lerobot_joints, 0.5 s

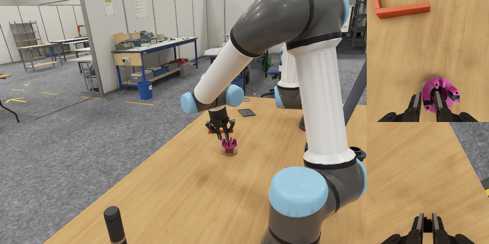R joints -78 -4 137 131 89 134, 271 -733 75, 1 3 -100, -52 -85 -4, 13. L joints 31 16 115 134 76 -47, 408 -16 87, -9 -23 -97, -97 -18 13, 22. Camera 34 938 586, 48 -79 -38, -87 -49 -8
{"right_j1.pos": -77.6, "right_j2.pos": -3.6, "right_j3.pos": 136.8, "right_j4.pos": 131.3, "right_j5.pos": 88.6, "right_j6.pos": 133.8, "right_grip.pos": 16, "left_j1.pos": 31.3, "left_j2.pos": 15.9, "left_j3.pos": 115.2, "left_j4.pos": 134.1, "left_j5.pos": 76.2, "left_j6.pos": -46.9, "left_grip.pos": 25}

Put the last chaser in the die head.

{"right_j1.pos": -68.1, "right_j2.pos": -9.4, "right_j3.pos": 135.3, "right_j4.pos": 118.8, "right_j5.pos": 82.1, "right_j6.pos": 106.1, "right_grip.pos": 9, "left_j1.pos": 31.2, "left_j2.pos": 14.0, "left_j3.pos": 115.4, "left_j4.pos": 132.4, "left_j5.pos": 76.2, "left_j6.pos": -47.0, "left_grip.pos": 25}
